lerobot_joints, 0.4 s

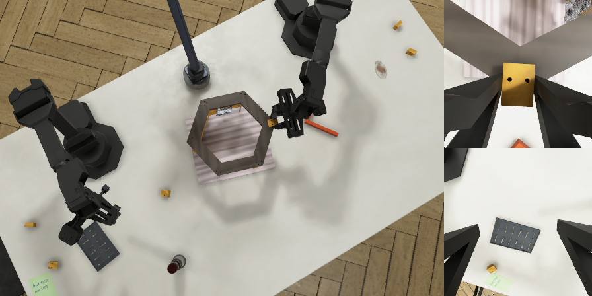R joints 1 -21 103 -1 97 61, 310 -469 268, 2 -2 -100, 86 50 1, 66. L joints 44 10 83 21 78 114, 330 113 207, -13 -36 -92, -95 30 2, 23. Camera 515 -192 1414, -16 10 -98, 50 87 0
{"right_j1.pos": 1.2, "right_j2.pos": -20.9, "right_j3.pos": 102.9, "right_j4.pos": -1.2, "right_j5.pos": 96.8, "right_j6.pos": 60.8, "right_grip.pos": 100, "left_j1.pos": 43.7, "left_j2.pos": 10.0, "left_j3.pos": 83.3, "left_j4.pos": 21.0, "left_j5.pos": 78.1, "left_j6.pos": 113.7, "left_grip.pos": 36}

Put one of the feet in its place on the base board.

{"right_j1.pos": 1.2, "right_j2.pos": -20.9, "right_j3.pos": 102.9, "right_j4.pos": -1.2, "right_j5.pos": 96.8, "right_j6.pos": 60.8, "right_grip.pos": 100, "left_j1.pos": 43.6, "left_j2.pos": 10.0, "left_j3.pos": 83.6, "left_j4.pos": 21.1, "left_j5.pos": 77.7, "left_j6.pos": 113.4, "left_grip.pos": 58}
